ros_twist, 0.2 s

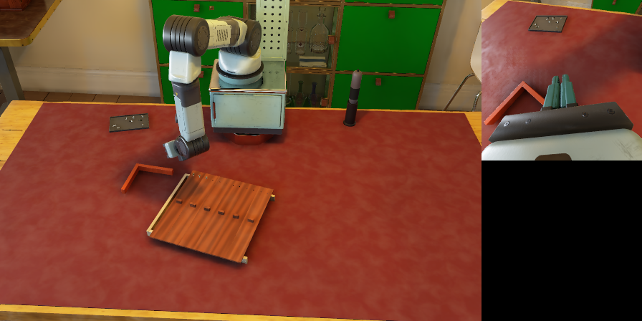R 212 -251 75, -66 -46 -60, -57 82 0, 6. Camera 1525 58 1129, -77 -4 -64, -5 100 -1

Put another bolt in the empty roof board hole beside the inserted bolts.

twist: {linear: {x: 0.090, y: 0.118, z: 0.012}, angular: {x: -0.34, y: 0.31, z: 1.23}}
gripper: {position: 0.000}
